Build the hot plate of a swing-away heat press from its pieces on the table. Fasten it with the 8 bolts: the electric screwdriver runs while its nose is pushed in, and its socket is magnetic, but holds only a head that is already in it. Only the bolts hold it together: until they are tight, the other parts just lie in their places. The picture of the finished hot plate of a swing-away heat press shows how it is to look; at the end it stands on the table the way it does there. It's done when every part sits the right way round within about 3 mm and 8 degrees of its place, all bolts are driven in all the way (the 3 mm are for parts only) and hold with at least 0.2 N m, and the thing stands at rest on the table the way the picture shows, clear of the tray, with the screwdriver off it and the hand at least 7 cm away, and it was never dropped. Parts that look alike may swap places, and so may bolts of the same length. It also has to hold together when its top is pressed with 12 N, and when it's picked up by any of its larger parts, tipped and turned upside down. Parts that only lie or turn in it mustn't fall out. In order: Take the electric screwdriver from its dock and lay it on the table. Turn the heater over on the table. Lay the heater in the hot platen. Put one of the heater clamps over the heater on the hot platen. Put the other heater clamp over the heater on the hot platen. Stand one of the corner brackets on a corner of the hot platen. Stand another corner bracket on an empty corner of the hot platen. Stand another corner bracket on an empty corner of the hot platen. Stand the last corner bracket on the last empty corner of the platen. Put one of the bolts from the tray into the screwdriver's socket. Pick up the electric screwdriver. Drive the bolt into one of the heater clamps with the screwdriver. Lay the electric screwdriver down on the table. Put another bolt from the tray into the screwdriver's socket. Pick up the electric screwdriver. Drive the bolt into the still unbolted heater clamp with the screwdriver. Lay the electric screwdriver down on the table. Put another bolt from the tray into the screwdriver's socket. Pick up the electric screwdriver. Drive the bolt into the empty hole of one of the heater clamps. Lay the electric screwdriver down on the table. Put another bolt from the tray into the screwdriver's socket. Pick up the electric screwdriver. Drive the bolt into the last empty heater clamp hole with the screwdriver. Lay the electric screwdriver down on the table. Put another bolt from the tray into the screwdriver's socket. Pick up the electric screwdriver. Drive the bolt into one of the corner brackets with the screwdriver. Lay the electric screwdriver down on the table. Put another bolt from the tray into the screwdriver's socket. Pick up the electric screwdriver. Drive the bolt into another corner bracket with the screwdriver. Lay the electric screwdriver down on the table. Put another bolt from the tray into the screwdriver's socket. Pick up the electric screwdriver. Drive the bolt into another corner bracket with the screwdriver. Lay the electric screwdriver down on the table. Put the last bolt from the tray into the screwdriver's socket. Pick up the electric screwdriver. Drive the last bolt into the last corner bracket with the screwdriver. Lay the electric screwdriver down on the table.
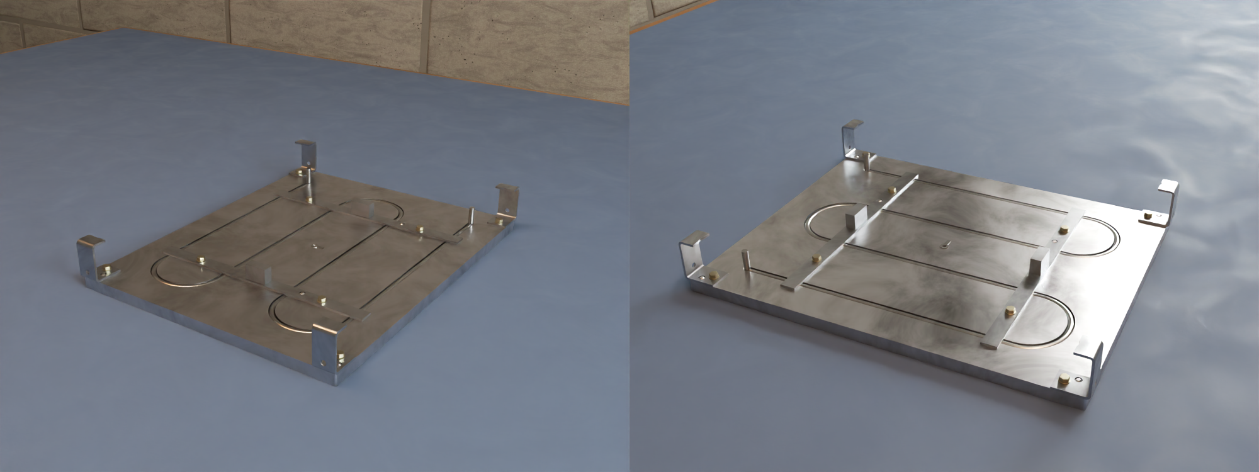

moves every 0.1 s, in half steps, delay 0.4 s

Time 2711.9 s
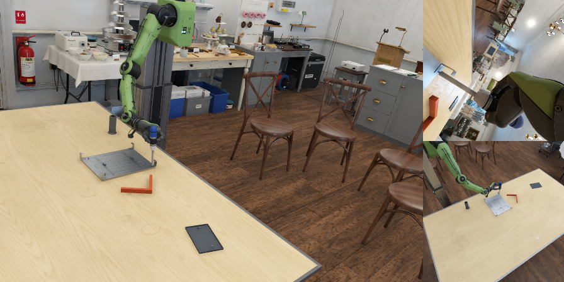C524 R460688651520509402598494520024t516529624i524567625m507567624r489543556e413634745

Ri498486496
hold
hold
hold
hold
hold
R500500500
hold
hold
Rt501525491
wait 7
R502500500
R506498501499500504500
R508496503499500506500t501525491
R502496502499500506500
R496498501
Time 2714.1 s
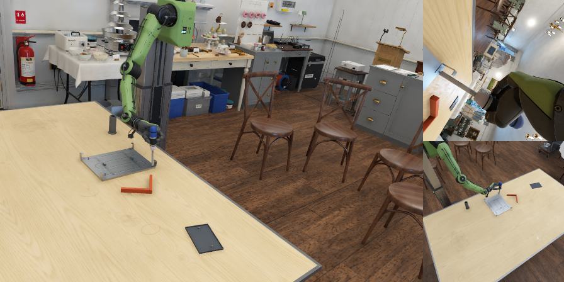C524 R460688651520509402598494519024t516529624i524567625m507567624r489543556e413634744

R496498499500500500500
hold
hold
Rt500525491
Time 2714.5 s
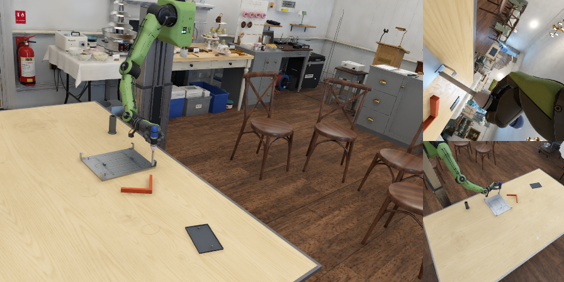C524 R461688651519509402598498519024t516529624i524567625m507567624r489543556e412634745

R500500500
R500502502
hold
hold
hold
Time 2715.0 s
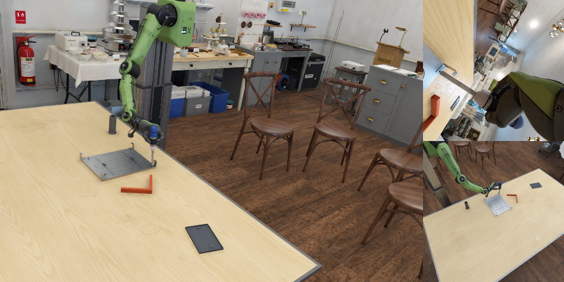C524 R460688651519509402598497519024t516529624i524567625m507567624r489543556e412634745

hold
R500500500
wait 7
Rm499490497
hold
hold
hold
hold
hold
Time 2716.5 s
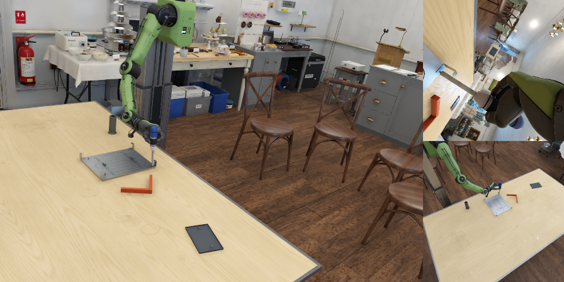C524 R460688651519509402598497519024t516529624i523567625m507567624r489543556e412634745

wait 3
R502500500500500502500t501531487i498482494m499486495
R504500501501502504500t501533485i498481493m499485494
R506502501t502536485i498478493m500483494
hold
hold
R498506500t502536484m499483493
R498508500
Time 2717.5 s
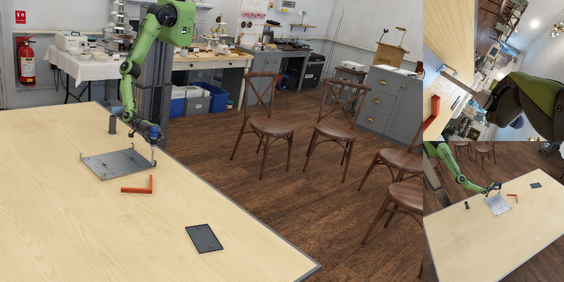C524 R461688651519510402598498519023t515529623i523567625m505567625r489543556e412634745

R498508502
R498508502502502502500
R498508502t503536484
Ri496479492
